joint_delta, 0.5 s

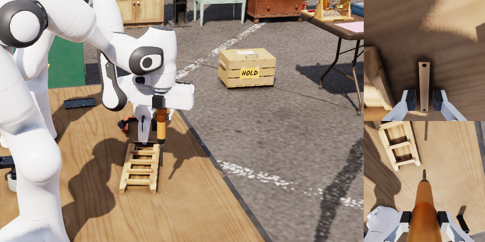R joints 11 -18 14 143 6 54 -39, 450 -169 296, 0 1 -100, 87 -49 0, 34. L joints 13 24 6 145 -13 11 14, 474 197 21, 1 -1 -100, 29 96 0, 22. Camera 110 -1511 940, 26 86 -43, 96 -28 2

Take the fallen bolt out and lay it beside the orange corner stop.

R500500500499500502500466 L503440528524520537511491
